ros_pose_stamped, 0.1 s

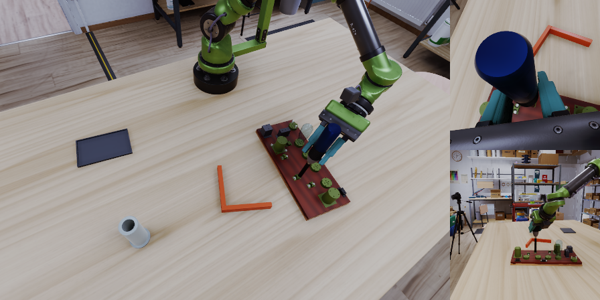R 491 -14 143, 18 -73 -66, -97 -24 0, 36. Camera 622 -380 588, -45 34 -83, 52 85 7
pose: {position: {x: 0.4912, y: -0.0139, z: 0.1426}, orientation: {x: 0.718, y: -0.560, z: 0.326, w: 0.256}}
gripper: {position: 0.0364}

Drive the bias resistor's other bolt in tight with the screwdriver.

pose: {position: {x: 0.4908, y: -0.0142, z: 0.1396}, orientation: {x: 0.717, y: -0.560, z: 0.326, w: 0.256}}
gripper: {position: 0.0009}
